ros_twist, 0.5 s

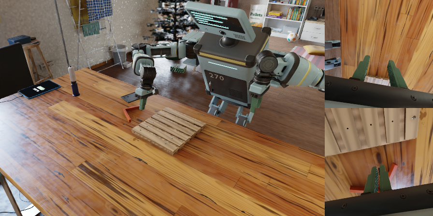R 508 -305 83, 19 -8 -98, 98 4 19, 6. L 432 279 268, -1 0 -100, 100 -4 -1, 41. Base. Camera 1392 498 818, -68 -51 -53, -60 80 1

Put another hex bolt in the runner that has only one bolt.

right_twist: {linear: {x: 0.084, y: 0.134, z: 0.010}, angular: {x: -0.61, y: 0.17, z: 0.15}}
right_gripper: {position: 0.000}
left_twist: {linear: {x: 0.000, y: 0.000, z: 0.000}, angular: {x: 0.00, y: 0.00, z: 0.00}}
left_gripper: {position: 0.041}
cmd_vel: {linear: {x: 0.000, y: 0.000}, angular: {z: 0.000}}
